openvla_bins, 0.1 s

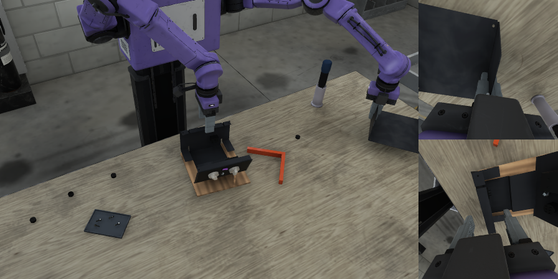R -9 -58 1207, -2 71 71, 30 68 -67, 61. L 591 -89 1329, -2 73 69, -93 -27 26, 5. Base. Camera 919, 1 -73 -68

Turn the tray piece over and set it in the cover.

128 120 114 146 138 141 201 115 116 120 128 115 117 0 128 128 128
